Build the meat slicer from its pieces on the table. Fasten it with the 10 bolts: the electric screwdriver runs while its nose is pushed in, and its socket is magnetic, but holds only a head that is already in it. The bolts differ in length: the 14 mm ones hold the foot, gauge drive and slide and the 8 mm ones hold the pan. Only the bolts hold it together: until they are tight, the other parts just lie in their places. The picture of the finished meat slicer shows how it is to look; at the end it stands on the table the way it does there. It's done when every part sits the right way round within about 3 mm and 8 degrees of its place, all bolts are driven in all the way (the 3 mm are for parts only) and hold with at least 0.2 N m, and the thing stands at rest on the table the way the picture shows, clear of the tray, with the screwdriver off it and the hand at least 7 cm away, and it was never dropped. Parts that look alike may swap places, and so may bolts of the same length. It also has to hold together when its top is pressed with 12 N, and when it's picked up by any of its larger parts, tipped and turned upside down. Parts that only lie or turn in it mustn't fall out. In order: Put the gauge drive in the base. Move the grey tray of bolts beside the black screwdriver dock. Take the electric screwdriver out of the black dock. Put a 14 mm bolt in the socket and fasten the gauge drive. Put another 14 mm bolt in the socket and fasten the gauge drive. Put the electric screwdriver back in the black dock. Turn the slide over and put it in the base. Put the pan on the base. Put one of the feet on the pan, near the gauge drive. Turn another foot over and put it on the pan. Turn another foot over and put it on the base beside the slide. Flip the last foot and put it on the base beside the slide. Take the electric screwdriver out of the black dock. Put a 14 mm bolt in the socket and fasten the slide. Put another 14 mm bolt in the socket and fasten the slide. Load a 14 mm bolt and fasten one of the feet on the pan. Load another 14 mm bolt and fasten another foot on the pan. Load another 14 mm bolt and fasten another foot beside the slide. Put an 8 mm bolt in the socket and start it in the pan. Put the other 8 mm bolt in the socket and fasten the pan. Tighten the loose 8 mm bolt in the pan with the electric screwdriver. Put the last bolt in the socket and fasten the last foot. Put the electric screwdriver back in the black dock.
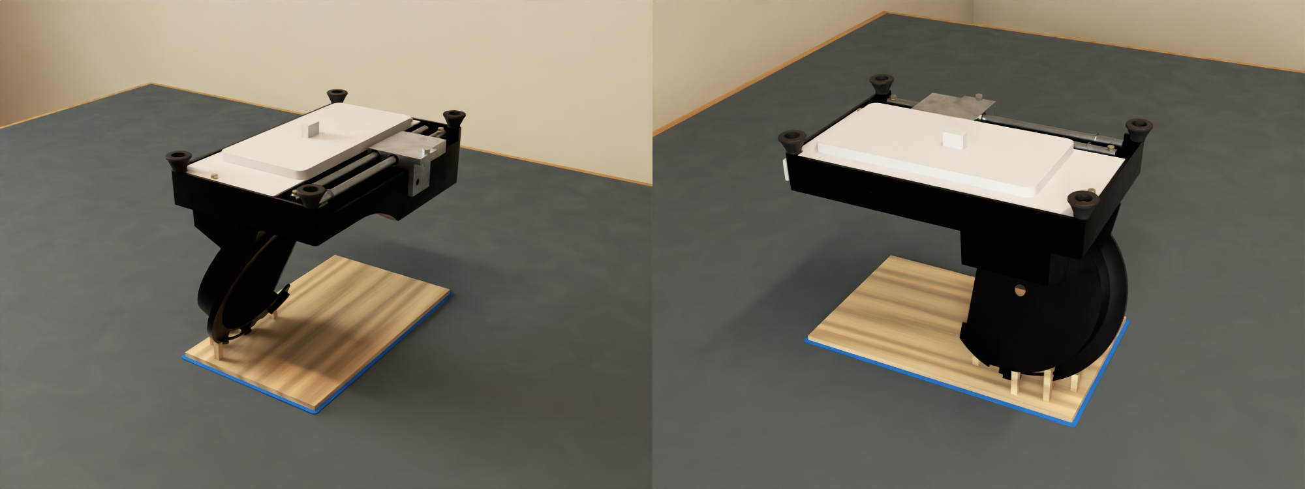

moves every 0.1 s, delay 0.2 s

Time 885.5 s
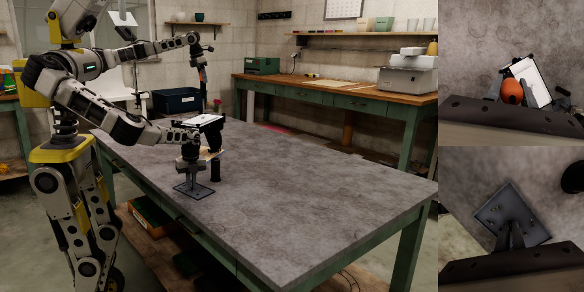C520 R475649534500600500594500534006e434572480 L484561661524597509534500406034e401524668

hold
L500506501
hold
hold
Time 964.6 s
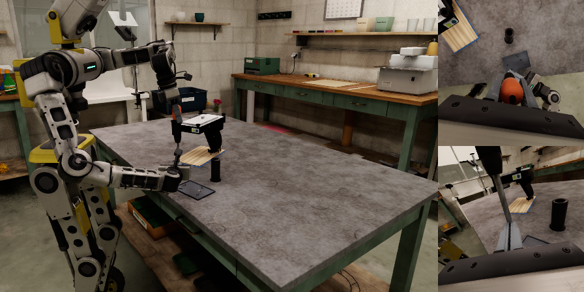C520 R463625540501513599600501499002e400593458 L465581540524597507528500404034e444521608

L500500498500528500500
R500499500 L500500498500528500500
L500500498500528500500
L499500498500528500500
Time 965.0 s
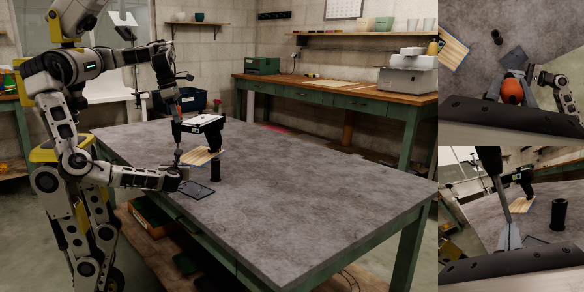C520 R463625540501513599600501499002e401593459 L465581539525597498491500400034e443521612

L499500498500528500500
L499499499500526500500
L499499499500521500500e498500507
L499500500
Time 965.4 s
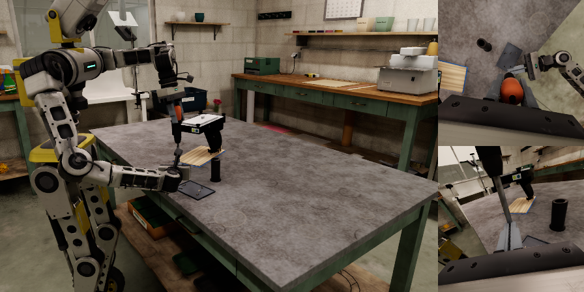C520 R463625540501513599600501499002e401593459 L465582538522597488450500413034e443524617

L500500500500492500500
L501500501500482500500
L501500501500482500500
L500500501500488500500
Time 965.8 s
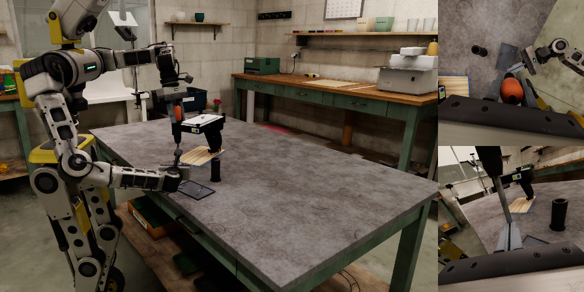C520 R463625540501513599600501499002e400593458 L465582538520597485439500420034e442524618

hold
L500500500500499500500
hold
hold
